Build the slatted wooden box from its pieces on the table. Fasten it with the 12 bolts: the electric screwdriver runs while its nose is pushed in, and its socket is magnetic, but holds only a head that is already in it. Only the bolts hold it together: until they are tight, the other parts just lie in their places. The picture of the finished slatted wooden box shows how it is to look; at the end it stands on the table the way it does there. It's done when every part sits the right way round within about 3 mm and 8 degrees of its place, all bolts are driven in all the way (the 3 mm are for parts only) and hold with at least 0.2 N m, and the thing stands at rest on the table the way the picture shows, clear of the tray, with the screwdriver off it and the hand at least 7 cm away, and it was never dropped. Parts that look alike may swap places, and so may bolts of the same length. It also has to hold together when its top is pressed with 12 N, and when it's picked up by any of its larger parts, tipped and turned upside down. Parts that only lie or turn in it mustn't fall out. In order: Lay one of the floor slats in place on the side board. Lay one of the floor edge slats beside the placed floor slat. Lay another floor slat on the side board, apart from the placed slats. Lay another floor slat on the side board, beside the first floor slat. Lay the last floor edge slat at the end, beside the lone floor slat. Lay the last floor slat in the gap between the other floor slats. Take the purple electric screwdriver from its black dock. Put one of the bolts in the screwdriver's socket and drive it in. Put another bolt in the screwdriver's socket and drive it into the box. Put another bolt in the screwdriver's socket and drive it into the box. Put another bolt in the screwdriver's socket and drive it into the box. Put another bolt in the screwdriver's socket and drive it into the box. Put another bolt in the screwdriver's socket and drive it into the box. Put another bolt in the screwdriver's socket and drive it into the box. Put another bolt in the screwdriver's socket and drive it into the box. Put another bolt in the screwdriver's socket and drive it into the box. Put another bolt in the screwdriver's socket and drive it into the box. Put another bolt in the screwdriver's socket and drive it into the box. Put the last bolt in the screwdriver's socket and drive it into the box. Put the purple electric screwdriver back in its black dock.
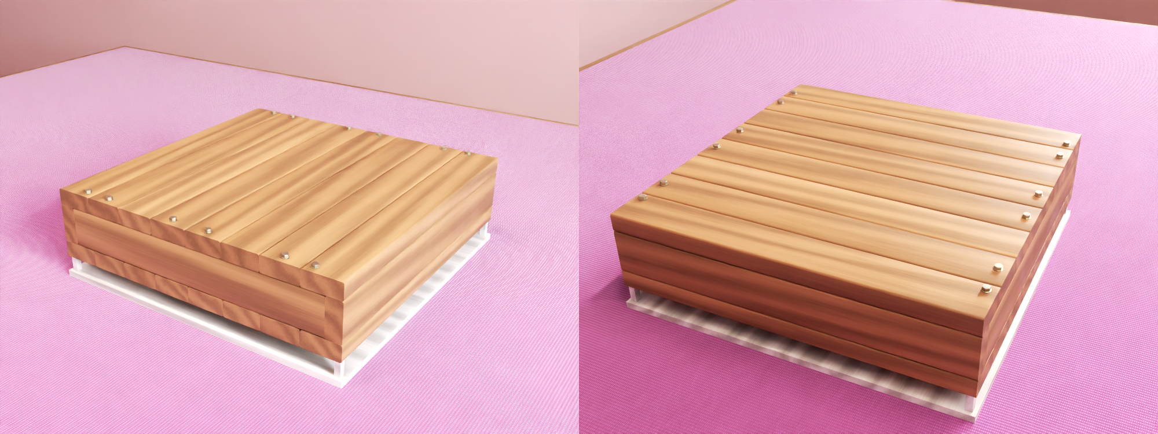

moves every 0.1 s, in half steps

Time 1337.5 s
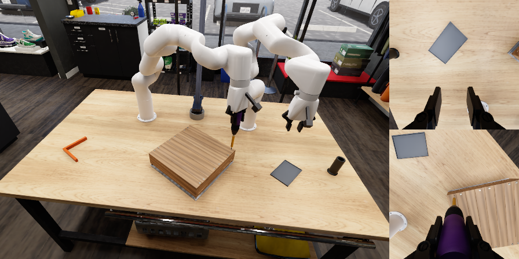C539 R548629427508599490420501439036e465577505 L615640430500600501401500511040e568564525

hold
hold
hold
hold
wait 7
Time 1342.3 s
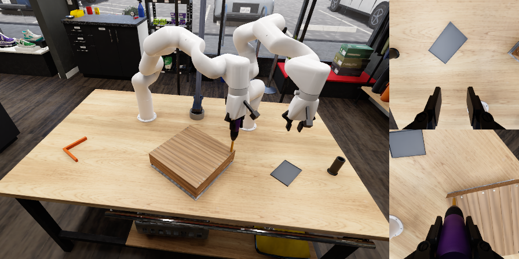C539 R548637427509599490420501439036e464577506 L615640430500600501401500511040e568564525

hold
hold
R496518500
hold
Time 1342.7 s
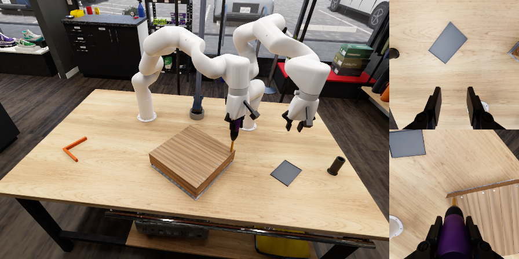C539 R548638427509599490420501439036e464577506 L615640430500600501401500511040e568564525

hold
R498516502
hold
hold
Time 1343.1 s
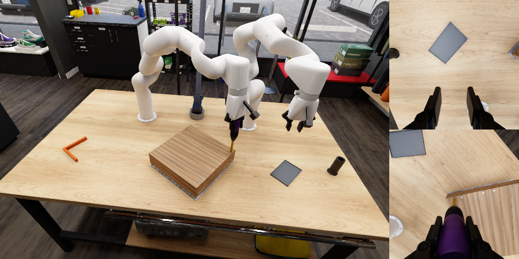C539 R548638427509599490420501439036e464576506 L615640430500600501401500511040e568564525

hold
R498516500
R498518500
hold
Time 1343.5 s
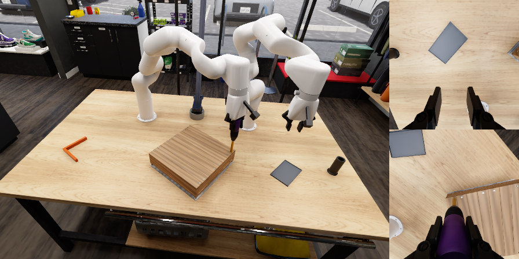C539 R548638427509599490420501439036e464577505 L615640430500600501401500511040e568564525

R498518502
hold
hold
R498516504
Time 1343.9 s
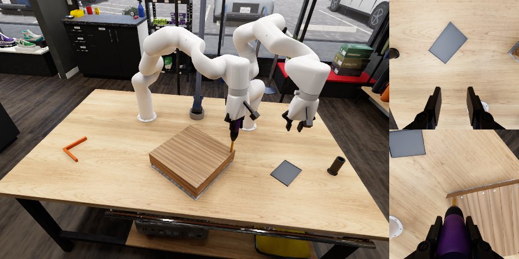C539 R548638427509599490420501439036e464577506 L615640430500600501401500511040e568564525

hold
hold
R498516502
R498518502
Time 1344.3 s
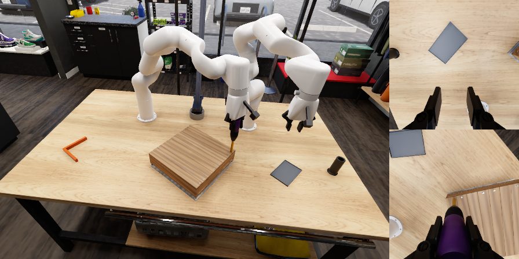C539 R548638427509599489420501439036e464576506 L615640430500600501401500511040e568564525

hold
hold
R498516500
hold
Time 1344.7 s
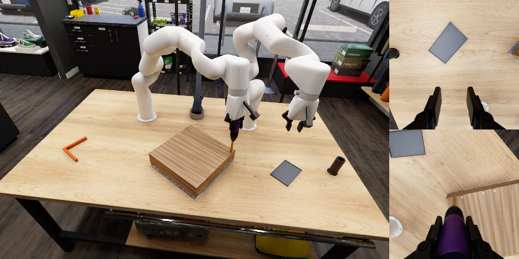C539 R548638427509599490420501439036e464576506 L615640430500600501401500511040e568564525

hold
hold
hold
hold
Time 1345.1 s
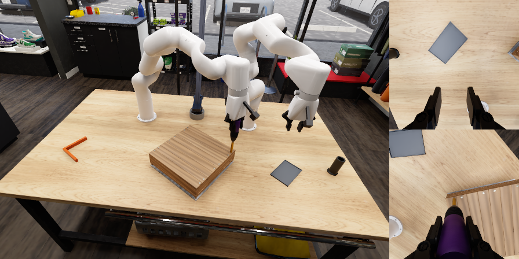C539 R548638427509599490420501439036e464577506 L615640430500600501401500511040e568564525

hold
hold
hold
hold
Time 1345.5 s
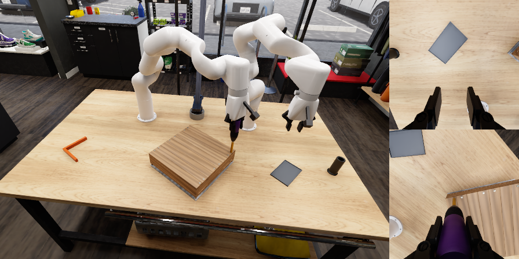C539 R548639427509599490420501439036e464577506 L615640430500600501401500511040e568564525

hold
hold
hold
hold
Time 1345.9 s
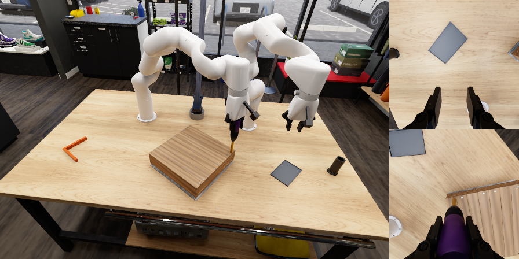C539 R549639427509599490421501439036e464577506 L615640430500600501401500511040e568564525

hold
hold
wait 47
R498512502 L494498499502496500522
R498506502 L482498498508490499500
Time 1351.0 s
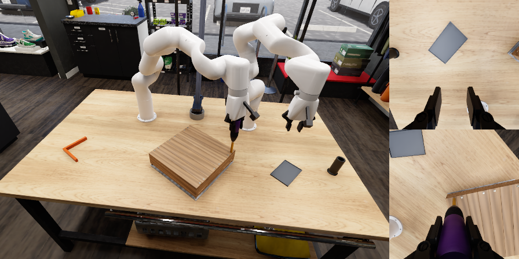C539 R548639427509599490420501439036e464577506 L614640430500600501400500509040e568564524

R496496502500498502500 L464494498516480498500
R492484501502496502500 L444490500526466499500
R480472500502488502500 L424486502534456502500
R460460498502476504500 L406490506543446508500
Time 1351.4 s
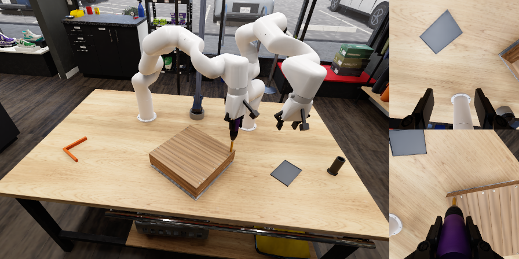C539 R547636427509599491423501436036e463576506 L603638430498598517401500487062e570562519

R437460497500460502500 L398490505546442513500
R413472499500442502500 L395492499546438519500
R393478497500430500500 L395490497545438523500
R385478498502424500500 L395490497543438530500
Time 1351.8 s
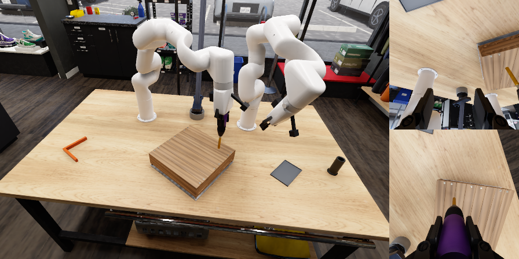C539 R530630427511599494452500412036e451568509 L582636430475588541415500447062e582560507

R387478498502426500500 L393488497540440534500
R401484500502434502500 L395490497534438539500
R426488502500446502500 L395488497530438541500
R450490499500464502500 L395486497527438543500
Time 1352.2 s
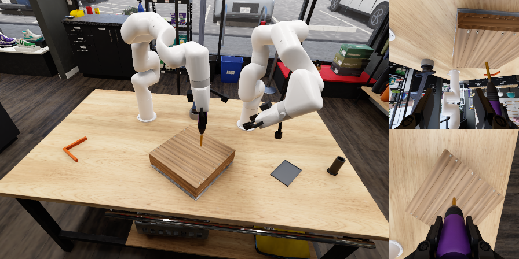C539 R512627427512599499494500400036e439563513 L563634430442569543441500419062e586561503

R472490497500480500500 L395486495521438546500e452500539
R490494499 L397486495515438547500
R496496498500498500500 L401490492509440545500
L406494488504446540500
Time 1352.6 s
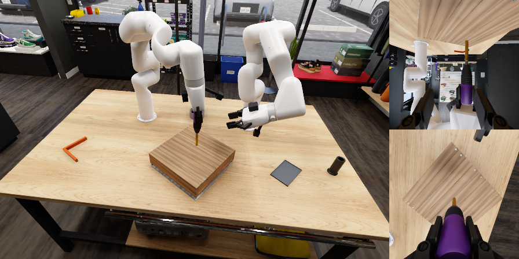C539 R506626426512599501507500400036e438563514 L538631429409538515484501401062e575561512

L412500489501458532500
L423502492500470522500
L437504495499482514500
L455506497499490506500
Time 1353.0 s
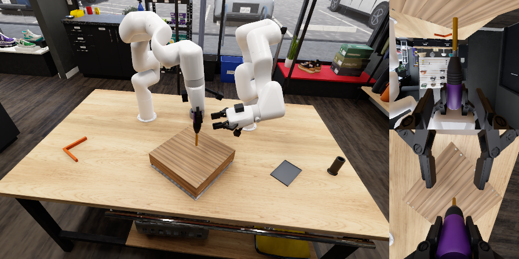C539 R506626426512599501507500400036e438563514 L522631427403522496505501400062e569563520

L476506497
L488504499
R500498500 L496502498
hold
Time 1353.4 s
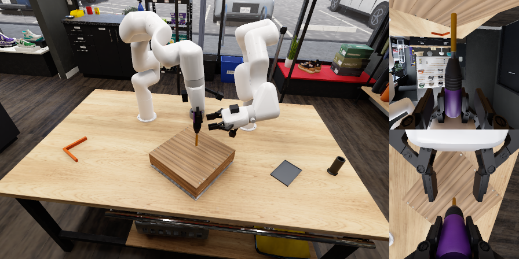C539 R506626426512599501507500400036e438563514 L518632427403521494507501400062e569563521

hold
L500500500
hold
L500500500
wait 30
L498500500
L492500501
L482502500
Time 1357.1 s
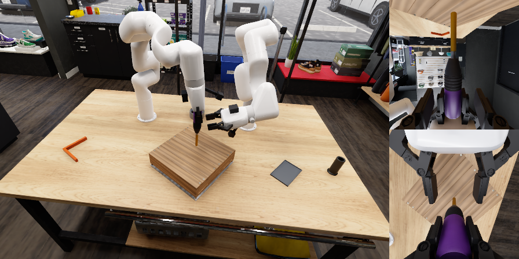C539 R506626426512599501507500400036e438563514 L517632427403521493507501400062e569563521

L468506497e498500496
L455510497
L450510499
L454510501
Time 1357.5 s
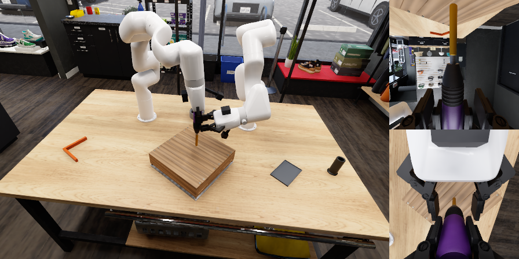C539 R506626426512599501507500400036e438563514 L510633426402521494507501400062e569563520

L458510500
L470508497
L482504498
hold
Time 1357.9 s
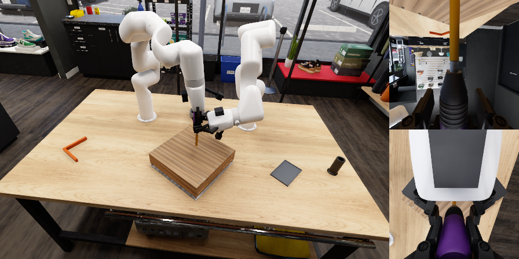C539 R506626426512599501507500400036e438563514 L503635426402521494507501400062e571562518

hold
hold
L500500500500500500460
L500500500500500500460
L500500500500500500460
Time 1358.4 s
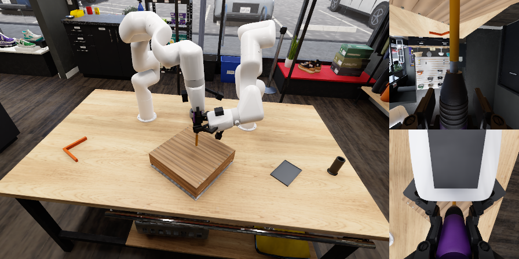C539 R506626426512599501507500400036e438563514 L503635426402521493507501400054e571562518

L500500500500500500460
L500500500500500500460
L500500500500500500460
hold
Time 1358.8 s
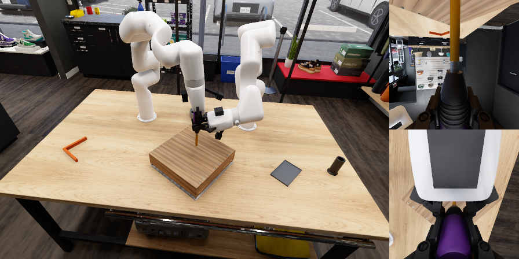C539 R506626426512599501507500400036e438563514 L503635426402521493507501400036e571562518

hold
hold
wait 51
R500500500500500500524
hold
